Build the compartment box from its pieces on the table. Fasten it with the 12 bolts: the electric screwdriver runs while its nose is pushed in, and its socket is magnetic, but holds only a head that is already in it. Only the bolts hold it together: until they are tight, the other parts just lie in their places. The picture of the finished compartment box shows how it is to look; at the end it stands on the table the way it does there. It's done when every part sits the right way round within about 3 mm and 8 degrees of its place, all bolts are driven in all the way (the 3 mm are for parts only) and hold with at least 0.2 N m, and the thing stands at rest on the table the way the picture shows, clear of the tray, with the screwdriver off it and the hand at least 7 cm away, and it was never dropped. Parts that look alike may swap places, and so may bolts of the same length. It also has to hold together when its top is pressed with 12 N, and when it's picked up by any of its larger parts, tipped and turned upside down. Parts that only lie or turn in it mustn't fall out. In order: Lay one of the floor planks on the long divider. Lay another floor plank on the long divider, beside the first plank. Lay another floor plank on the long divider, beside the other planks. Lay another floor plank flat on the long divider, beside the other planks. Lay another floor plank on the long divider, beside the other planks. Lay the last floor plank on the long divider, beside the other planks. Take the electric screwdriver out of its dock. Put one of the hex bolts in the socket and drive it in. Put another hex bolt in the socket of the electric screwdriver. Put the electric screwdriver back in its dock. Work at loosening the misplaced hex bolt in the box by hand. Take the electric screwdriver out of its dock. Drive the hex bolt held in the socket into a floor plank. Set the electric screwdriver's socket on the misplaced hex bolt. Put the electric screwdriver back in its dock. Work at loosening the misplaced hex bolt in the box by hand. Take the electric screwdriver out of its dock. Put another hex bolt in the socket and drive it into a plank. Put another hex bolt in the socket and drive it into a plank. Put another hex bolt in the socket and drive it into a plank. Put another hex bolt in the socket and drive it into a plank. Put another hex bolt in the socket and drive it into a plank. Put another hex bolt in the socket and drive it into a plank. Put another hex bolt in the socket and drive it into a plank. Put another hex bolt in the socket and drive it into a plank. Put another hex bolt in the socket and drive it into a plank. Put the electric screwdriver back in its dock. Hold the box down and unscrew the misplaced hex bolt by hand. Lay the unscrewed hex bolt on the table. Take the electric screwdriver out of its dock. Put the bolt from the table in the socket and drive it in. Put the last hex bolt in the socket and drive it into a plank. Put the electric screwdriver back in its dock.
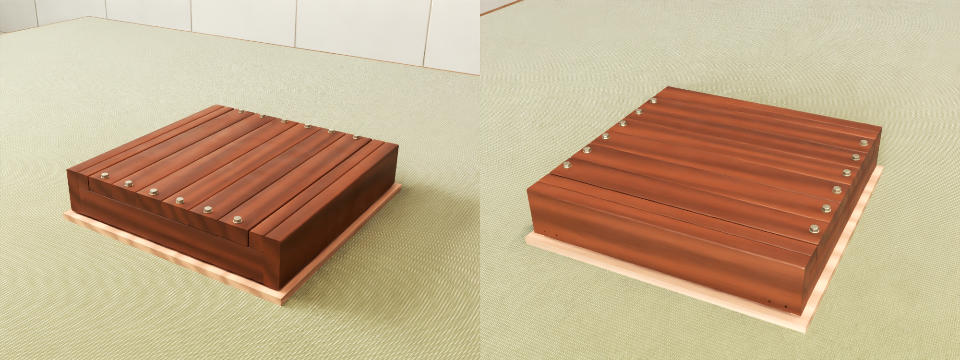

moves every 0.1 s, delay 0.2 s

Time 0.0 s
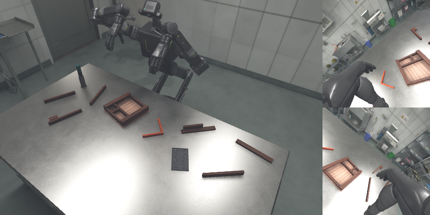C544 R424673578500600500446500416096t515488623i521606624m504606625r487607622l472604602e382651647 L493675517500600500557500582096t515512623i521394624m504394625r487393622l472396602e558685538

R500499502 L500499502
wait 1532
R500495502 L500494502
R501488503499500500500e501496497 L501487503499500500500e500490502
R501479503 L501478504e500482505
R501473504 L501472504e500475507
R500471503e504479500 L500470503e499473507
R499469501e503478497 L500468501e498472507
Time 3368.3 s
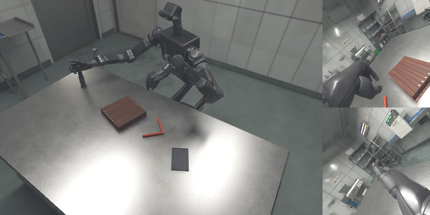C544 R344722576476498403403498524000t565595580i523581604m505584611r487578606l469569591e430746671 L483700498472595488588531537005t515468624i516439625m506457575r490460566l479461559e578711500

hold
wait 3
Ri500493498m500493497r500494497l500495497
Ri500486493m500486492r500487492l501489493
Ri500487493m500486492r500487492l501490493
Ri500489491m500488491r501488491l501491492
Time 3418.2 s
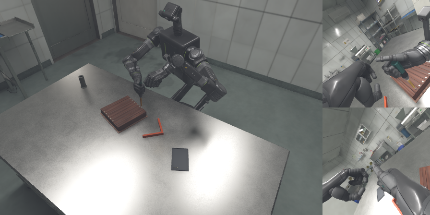C544 R479706505583502444444502417000t565595580i522549574m505546573r488545573l471548574e436731624 L483700498472595487588531537006t518468606i518438608m506457574r490459566l479461559e581707500

L501498501
hold
R500498501
hold
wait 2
R501499502
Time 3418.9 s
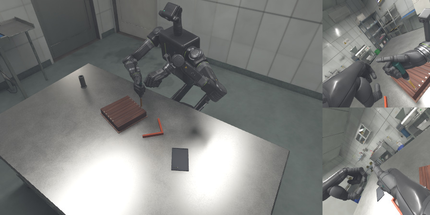C544 R479707505583502444444502417000t565595580i522549574m505546573r488545573l471548574e436732624 L484699498472595487588531537006t518468606i518438608m506457574r490459566l479461559e581706500

R501502502
R501502502
hold
hold
hold
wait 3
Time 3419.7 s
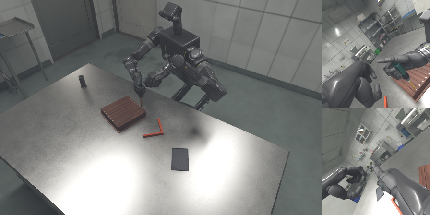C544 R480708505583502444444502417000t565595580i522549574m505546573r488545573l471548574e436732624 L484699498472595487588531537006t518468606i518438608m506457574r490459566l479461559e581706500

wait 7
R501499501
R501500501
R501501501
R500502502
R500503502
R500502501
R500501501
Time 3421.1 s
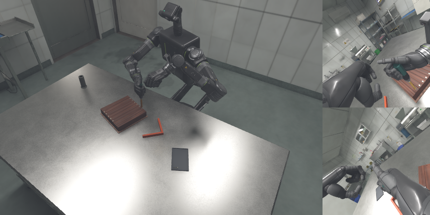C544 R480710505583502444444502417000t565595580i522549574m505546573r488545573l471548574e437733624 L484699498472595487588531537006t518468606i518438608m506457574r490459566l479461559e581706500

R501501501
R501502501
R500501501r500500498
R500500501
hold
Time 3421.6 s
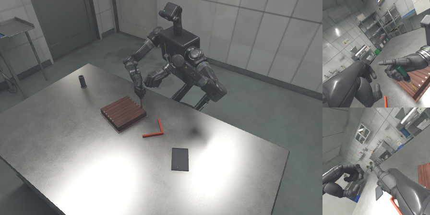C544 R480711505583502444444502417000t565595580i522549574m505546573r488545573l471548574e437734625 L484699498472595487588531537006t518468606i518438608m506457574r490459566l479461559e581706500

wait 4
R500501501
R500503501
R501504501
R501504501500500499500
R500504501
Rt499501500l500499499
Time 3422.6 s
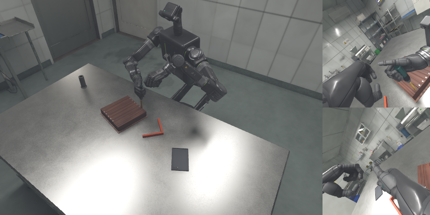C544 R480712505583503444444502417000t565595580i522549574m505546573r488544573l471548574e437733624 L484699498472595487588531537006t518468606i518438608m506457574r490459566l479461559e581706500

hold
hold
hold
R500503501e506509500
R500504502
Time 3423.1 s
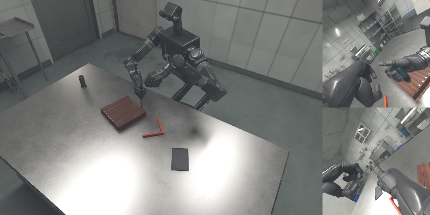C544 R480712505583503444444502417000t566595580i522549574m505546573r488544573l471547574e437733624 L484699498472595487588531537006t518468606i518438608m506457574r490459566l479461559e581706500

R500505502
R500505501
R500505501
hold
R500506501
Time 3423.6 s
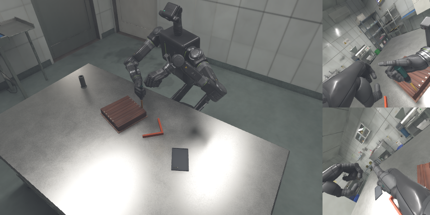C544 R480713505583503444444502417000t566595580i522549574m505546573r488544573l471547574e438735624 L484699498472595487588531537006t518468606i518438608m506457574r490459566l479461559e581707500

hold
hold
hold
hold
hold
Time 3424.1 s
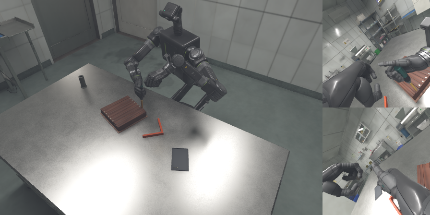C544 R480713505583504444444502417000t566595580i522549574m505546573r488544573l471547574e438735624 L484699498472595487588531537006t518468606i518438608m506457574r490459566l479461559e581707500

hold
hold
hold
hold
hold
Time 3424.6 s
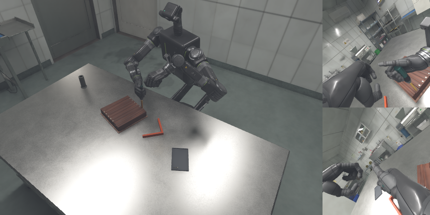C544 R480713505583504444444502417000t566595580i522549574m505546573r488544573l471547574e438735624 L484699498472595487588531537006t518468606i518438608m506457574r490459566l479461559e581707500

hold
hold
hold
hold
hold
